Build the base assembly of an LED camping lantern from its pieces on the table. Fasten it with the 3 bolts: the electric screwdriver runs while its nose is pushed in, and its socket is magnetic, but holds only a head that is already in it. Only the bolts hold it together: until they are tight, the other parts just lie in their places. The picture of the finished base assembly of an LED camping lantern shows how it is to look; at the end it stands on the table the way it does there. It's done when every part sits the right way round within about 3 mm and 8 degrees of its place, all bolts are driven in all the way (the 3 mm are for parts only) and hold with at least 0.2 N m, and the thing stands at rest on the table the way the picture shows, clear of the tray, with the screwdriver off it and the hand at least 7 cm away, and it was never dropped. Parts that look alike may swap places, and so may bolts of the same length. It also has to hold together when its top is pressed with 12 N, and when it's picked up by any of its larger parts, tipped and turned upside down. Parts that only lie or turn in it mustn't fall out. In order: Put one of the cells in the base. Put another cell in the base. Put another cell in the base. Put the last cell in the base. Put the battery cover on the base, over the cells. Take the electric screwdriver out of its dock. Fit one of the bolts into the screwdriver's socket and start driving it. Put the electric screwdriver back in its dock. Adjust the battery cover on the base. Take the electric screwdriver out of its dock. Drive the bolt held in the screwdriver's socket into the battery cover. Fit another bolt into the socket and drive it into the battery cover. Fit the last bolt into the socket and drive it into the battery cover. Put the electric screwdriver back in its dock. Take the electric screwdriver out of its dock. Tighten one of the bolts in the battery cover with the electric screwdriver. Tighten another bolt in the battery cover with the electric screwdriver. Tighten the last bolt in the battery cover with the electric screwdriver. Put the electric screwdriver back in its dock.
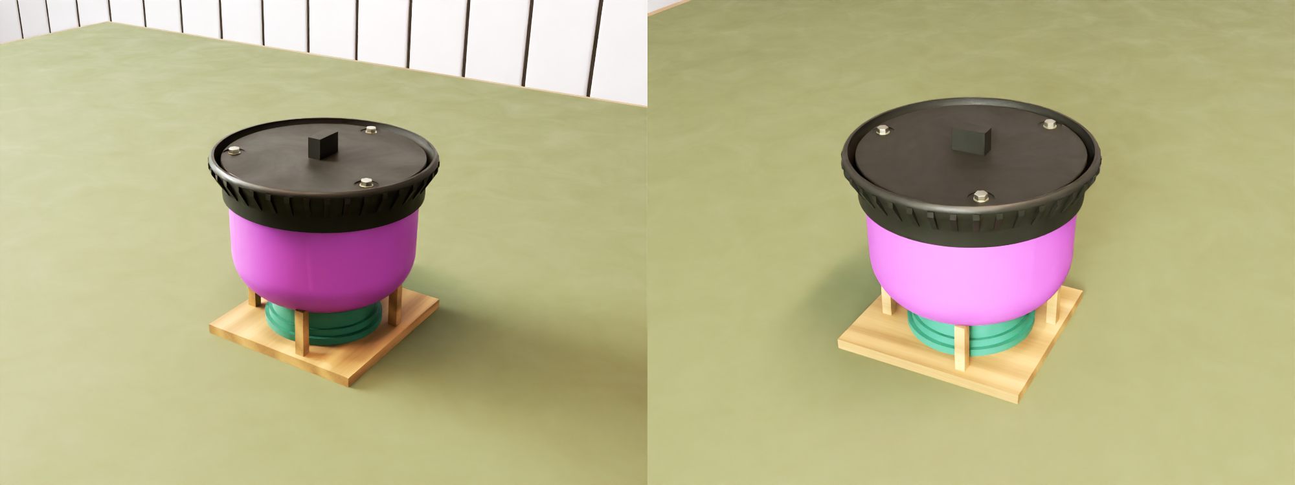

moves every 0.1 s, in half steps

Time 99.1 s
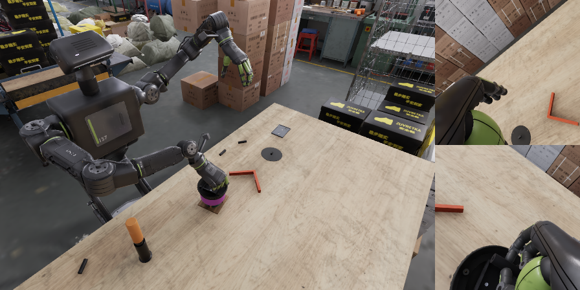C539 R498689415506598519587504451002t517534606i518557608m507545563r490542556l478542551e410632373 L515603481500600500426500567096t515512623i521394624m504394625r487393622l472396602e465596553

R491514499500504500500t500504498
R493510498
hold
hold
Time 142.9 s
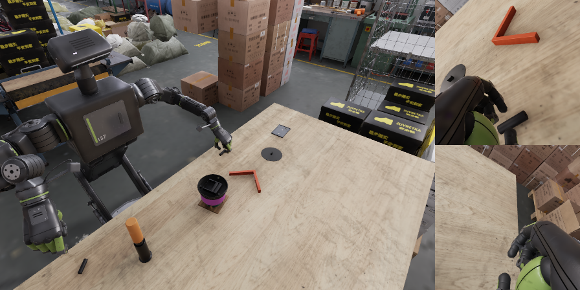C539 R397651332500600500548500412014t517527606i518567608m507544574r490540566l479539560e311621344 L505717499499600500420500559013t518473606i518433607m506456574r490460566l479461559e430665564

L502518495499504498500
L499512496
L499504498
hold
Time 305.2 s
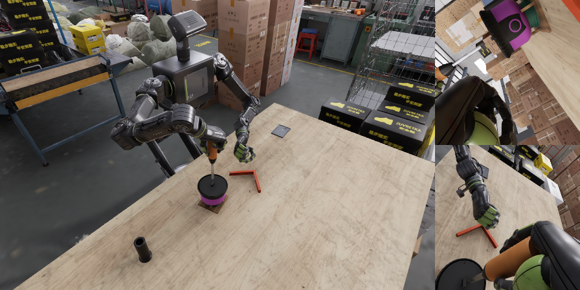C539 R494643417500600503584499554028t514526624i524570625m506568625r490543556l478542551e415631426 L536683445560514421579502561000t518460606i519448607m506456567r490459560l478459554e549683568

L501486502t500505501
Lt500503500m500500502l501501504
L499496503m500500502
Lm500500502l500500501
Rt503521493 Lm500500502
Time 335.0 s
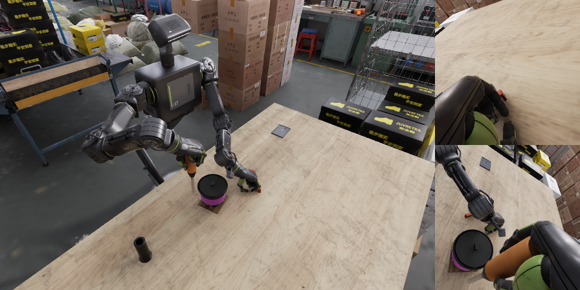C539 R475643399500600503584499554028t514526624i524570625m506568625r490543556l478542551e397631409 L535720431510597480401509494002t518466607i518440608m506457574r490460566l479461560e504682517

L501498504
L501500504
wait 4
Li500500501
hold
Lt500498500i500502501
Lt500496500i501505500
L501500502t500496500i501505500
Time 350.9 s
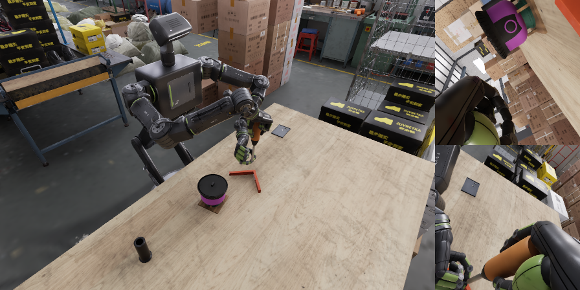C539 R537645444500600503581498559028t516526624i524571625m506567625r490543556l478542551e451627422 L537685444561515422579502562000t518461607i520449608m507456564r490458557l478459552e556648561

R498500501
R498500501t500521494
R498500501e500496500
R496496501m500491496
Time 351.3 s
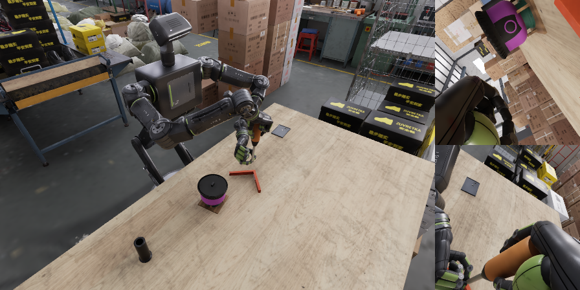C539 R538646444500600503581498559028t515526624i524570625m506567625r490543556l478542551e451627422 L537686444561515422579502562000t518461607i520449608m507456564r490458557l478459552e556648561

hold
hold
hold
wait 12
R499496503500498500500
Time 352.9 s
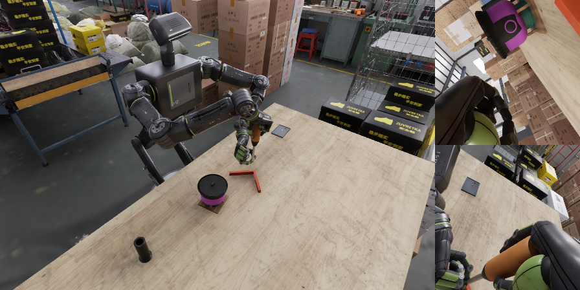C539 R537645444500600503581498559028t514526624i524570625m506567625r490543556l478542551e451627422 L537686444561515422579502562000t518461607i520449608m507456564r490458557l478459552e556648561

R499496503500492500500
R500496504500486500500
R498496505500482500500
R497496503500482500500
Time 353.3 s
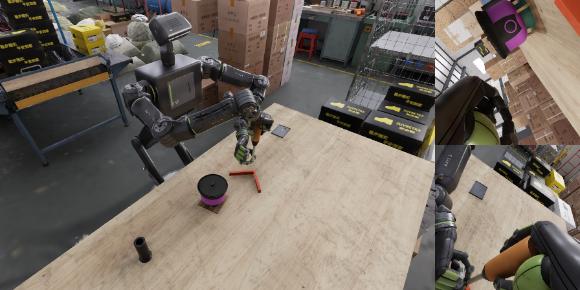C539 R538645445499600503574499568028t514526624i524570625m506567625r490543556l478542551e453626423 L537686444561515422579502562000t518461607i520449608m507456564r490458557l478459552e556648561

R494496502500484500500
R494496500499484498500
R496496500499484498500
R497496499500482500500
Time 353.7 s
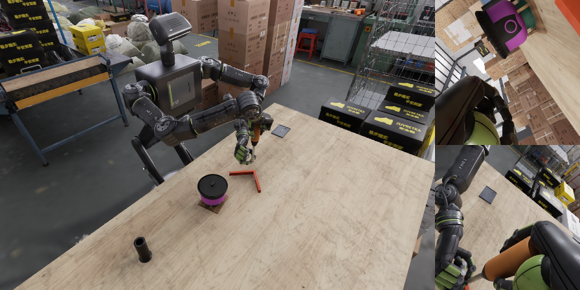C539 R537646445499600503565498576028t514526624i524571625m506567625r490543556l478542551e455626425 L537685444561515422579502562000t518461607i520449608m507456564r490458557l478459552e556648561

R499496498500484500500
R502496499500484500500
R502496499500484500500 Lt499495497
R501496502500484500500i499489498
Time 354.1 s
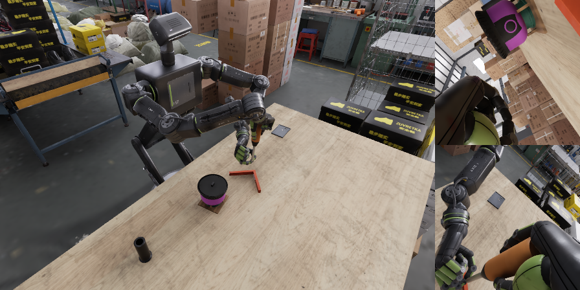C539 R538646444499600503555498584028t514526624i524570625m506567625r490543556l478542551e459625428 L537685444561515422579502562000t518461607i520449609m507456564r490458557l478459552e556648561

R500496506500482500500
R498496507500482500500
R496496508500484500500
R493498505500484500500 Lt501495498
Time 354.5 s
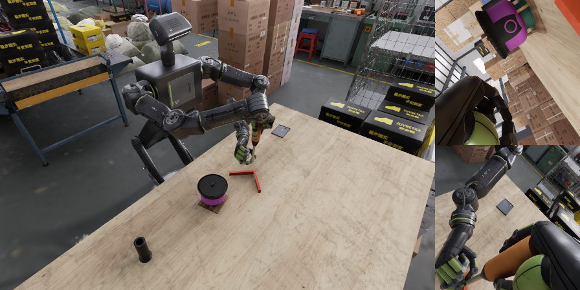C539 R538646445498600503545498589028t514526624i524570626m506567625r490543556l478542551e462623431 L537685444561515422579502562000t517461607i520449609m507456564r490458557l478459552e556648561

R491498504499484498500
R491496499499484498500
R492496496500484500500i498489497
hold
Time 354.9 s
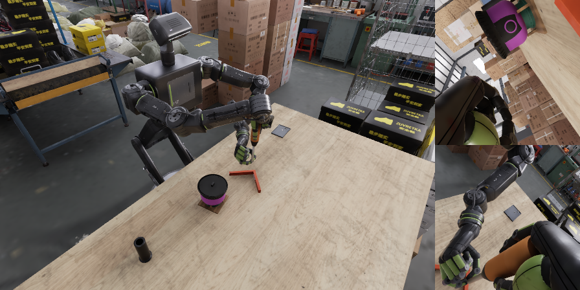C539 R537646445498600503533498594028t514526624i524570626m506567625r490543556l478542551e464622433 L537686444561515422579502562000t517461607i520449609m507456564r490458557l478459552e556648561

R500496500500510500500
R500496500500524500500m500491497
R497498499500528500500
R496500500500528500500
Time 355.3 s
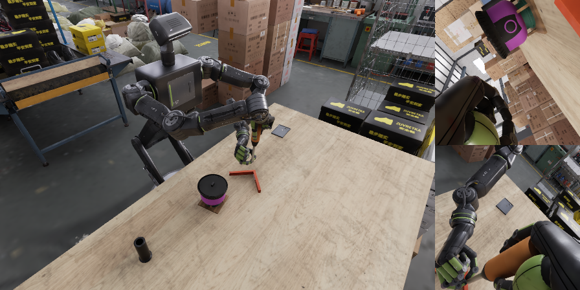C539 R538646445498600503548498588028t514526624i524570626m506567625r490543556l478542551e462624430 L537686444561515422579502562000t518461607i520449609m507456564r490458557l478459552e556648561

R496496500500528500500
R496496500500528500500
R496498501500526500500
R496498501500528500500
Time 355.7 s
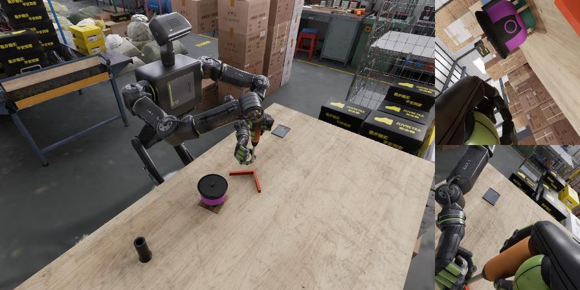C539 R538646445499600503565499576028t514526624i524570626m506567625r490543556l478542551e457627426 L537686444561515422579502562000t518461607i520449609m507456564r490458557l478459552e556648561

R496496500499528498500
R496494500499528498500
R496498500500528500500
R496498501500526500500
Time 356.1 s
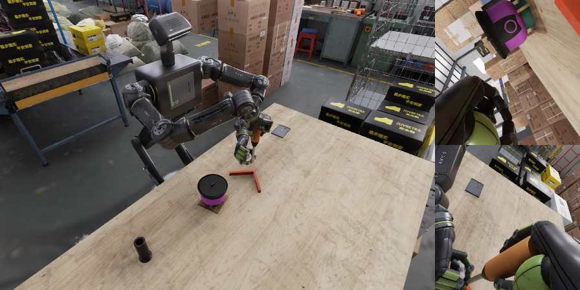C539 R538646445499600503578499563028t514526624i524570626m506567625r490543556l478542551e452628423 L537686444561515422579502562000t518461607i520449609m507456564r490458557l478459552e556648561

R496494501500526500500
R496494501500528500500
R496498500500528500500
R496498500500528500500
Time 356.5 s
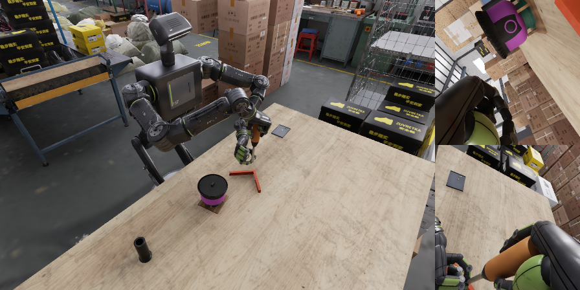C539 R537646444500600503590499543028t514526624i524570626m506567625r490543556l478542551e449629420 L537686444561515422579502562000t518461607i520449609m507456564r490458557l478459552e556648561

R496496501500528500500
R496494501499528498500
R496496501499526498500t502521494
R496498501500526500500
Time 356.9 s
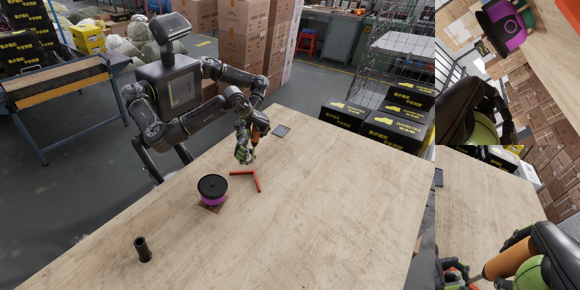C539 R537646444501600503597498523028t514526624i524570626m506567625r490543556l478542551e447629419 L537686444561515422579502562000t518461607i520449609m507456564r490458557l478459552e556648561

R496496501500528500500
R496494501498528501500
R496496501498528501500
R496498501500522500500
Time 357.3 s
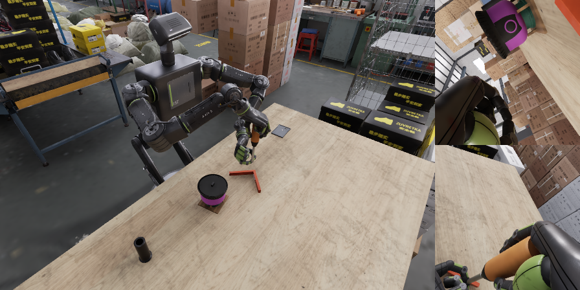C539 R537646444501600502600499505028t514526624i524570626m506567625r490543556l478542551e446628419 L537685444561515422579502562000t518461607i520449609m507456564r490458557l478459552e556648561

hold
hold
R498498501500500500500
Rt503521494
hold
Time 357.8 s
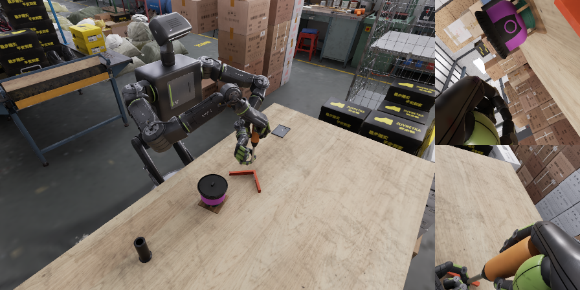C539 R537646444501600503600499500028t514526624i524570626m506567625r490543556l478542551e446628418 L537686444561515422579502562000t518461607i520449609m507456564r490458557l478459552e556648561

R496496501
R496494501
hold
R498492501
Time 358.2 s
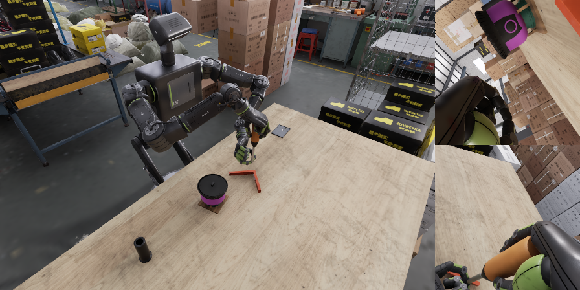C539 R537646444501600503600499500028t515526624i524571626m506567625r490543556l478542551e446627418 L537685444561515422579502562000t518461607i520449609m507456564r490458557l478459552e556648561

R498490501
R498490501t501521494
R498490501
R499488503
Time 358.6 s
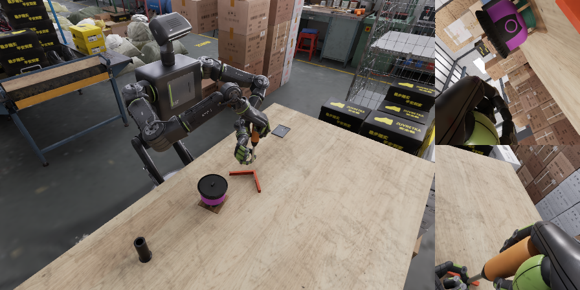C539 R537645444501600503600499500028t514526624i524570626m506567625r490543556l478542551e446627419 L537685444561515422579502562000t517461607i520449609m507456564r490458557l478459552e556648560

R499488503
R498488501
R498486501
R498486501
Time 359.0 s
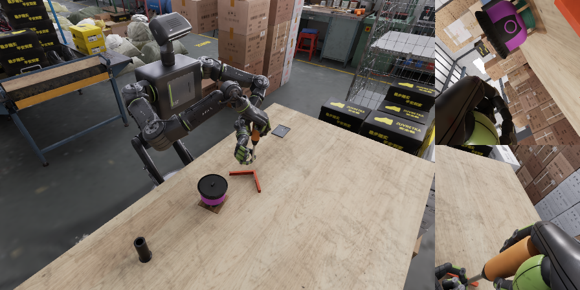C539 R537644444501600503600499500028t514526624i524570626m506567625r490543556l478542551e446626419 L537686444561515422579502562000t517460607i520450608m507456564r490458557l478459552e556648561

R496490501
hold
hold
R498496501
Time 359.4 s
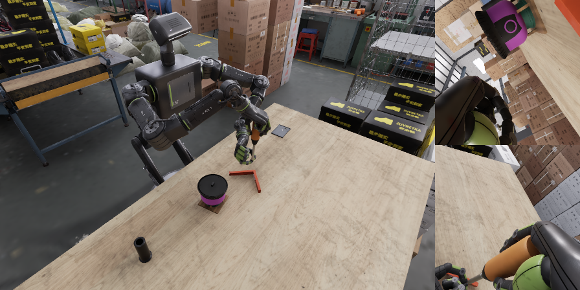C539 R537643444501600502600499500028t514526624i524570626m506567625r490543556l478542551e446626419 L537686444561515422579502562000t517460607i520450608m507456564r490458557l478459552e556648561

hold
hold
hold
hold
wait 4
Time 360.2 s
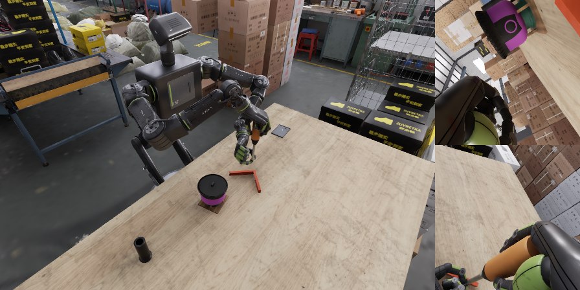C539 R537643444501600503600499500028t514526624i524570626m506567625r490543556l478542551e447626419 L537685444561515422579502562000t517460607i520450608m507456564r490458557l478459552e556648561

hold
hold
hold
hold
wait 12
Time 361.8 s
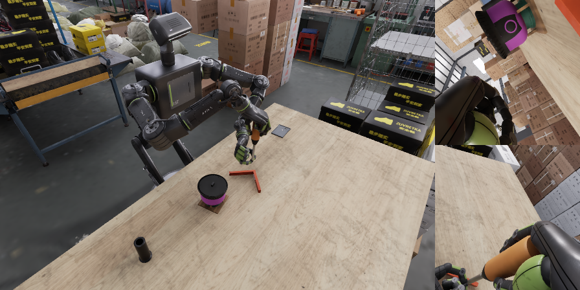C539 R537643444501600503600499500028t514526624i524570626m506567625r490543556l478542551e447626419 L537685444561515422579502562000t517460607i520450608m507456564r490458557l478459552e556648561

hold
hold
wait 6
R496494501
R483490496 L502492510503492503500
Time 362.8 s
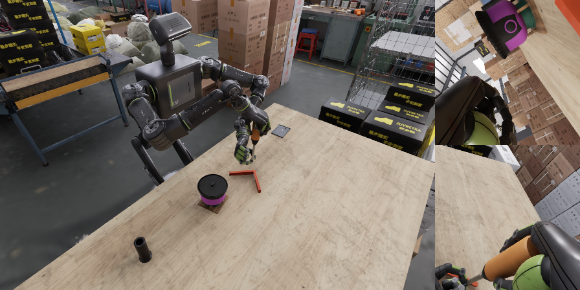C539 R537643444501600503600499500028t514526624i524570626m506567625r490543556l478542551e447626419 L537685444561515422579502562000t517460607i520450608m507456564r490458557l478459552e556648561

R465484487500498500500 L506482521507480506500i500503497
R439486474500494500500 L509476531510472509500m500500501r500500501
R416492463502492499500i499489497 L511478536511468511500
R405500459502490499500 L514478537511466513500r500499500
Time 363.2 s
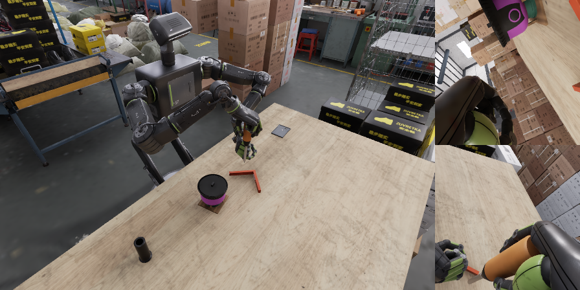C539 R525642439501600503600499504027t514527624i524571626m506567625r490543556l478542551e436627414 L540682451573524436566503575000t517460606i519450607m507456565r490458558l478459552e557642561

R407508458503490501500 L517482539511466513500m500500499
R409512457501490502500 L519482540509466514500m499500500e503476497
R414512460501490502500 L522484541509466514500
R430510468501492502500 L522486541507466514500
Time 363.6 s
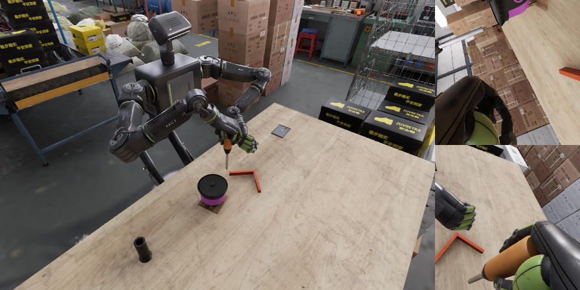C539 R508644431501600503599499510027t514527624i524570625m506567625r490543556l478542551e417631409 L544679459582534455548502588000t517460606i519450607m506456565r490457558l478459552e558637561

R450512480503494501500 L522490541506466515500
R473506491 L524490540506466515500i501502498m500500501r500501501l500500501
Rt502521494 L523490538504466516500t500500499i500498499m501502503r500502504
L523492538503466514500t500502500i499495500m500501507r500501503l501502506e502494493
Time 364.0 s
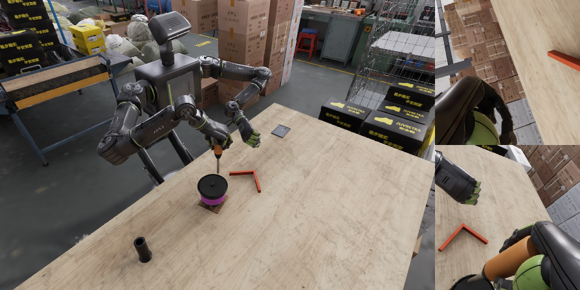C539 R499647427501600505599499514027t514527624i524570625m506567625r490543556l478542551e409633409 L550678469586547481521502598000t518459606i520449607m506456566r490458559l478459553e558637561

Re502496499 L521494539501466515500m500499505r500501506l500501504
L519494540502466516500t500503501i499496501m500499504r500501505
R499492503 L519492540500466517500m500500502r500501504l500500502
L521498544499466515500t500501500m500500502l501501502
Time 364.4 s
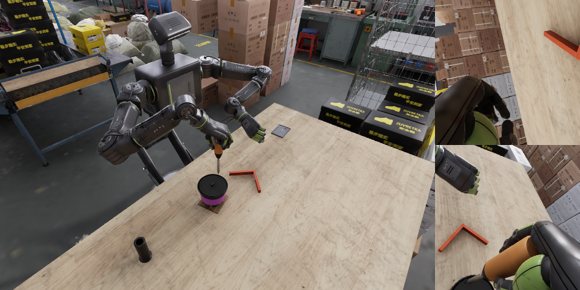C539 R499647427500600505599499514027t514527624i524570625m506567625r490543556l478542551e409633409 L555677478582558503495502600000t517462606i519444608m506456572r490460565l478460558e559635562

Rt503521494 L524492542499466515500m500500502
L524494542497466516500m500500502
L524494542497466514500
L524494540495466515500
